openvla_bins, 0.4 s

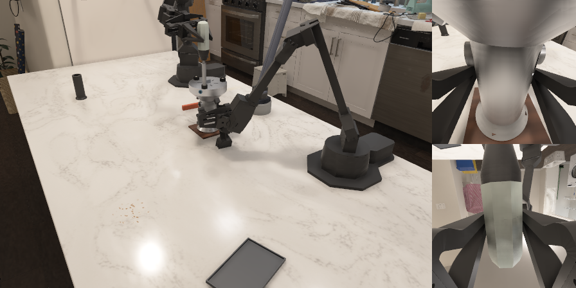R -31 -319 1010, 68 54 -50, 72 -35 60, 34. L -27 -122 1191, -41 -33 85, 91 -19 36, 60. Camera 565, 0 -87 -49

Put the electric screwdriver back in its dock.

128 128 128 128 128 128 113 128 128 128 128 128 128 218
